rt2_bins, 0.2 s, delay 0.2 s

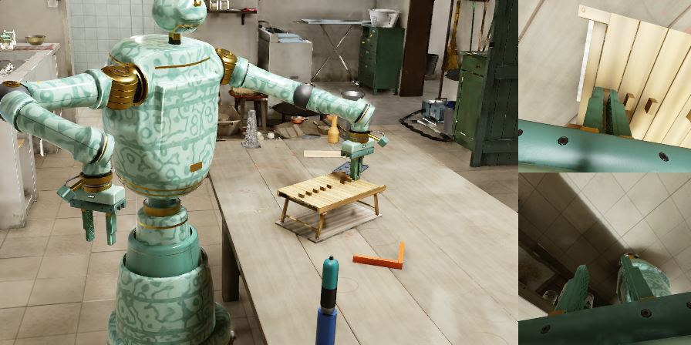R 337 -562 938, 0 0 -100, -96 -26 0, 44. L 579 288 887, 0 0 -100, -27 -96 0, 7. Base. Camera 1242 -1329 1507, -51 79 -34, 84 55 2

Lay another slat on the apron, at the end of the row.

0 128 128 128 128 128 128 154 128 128 128 128 128 128 200 128 128 128
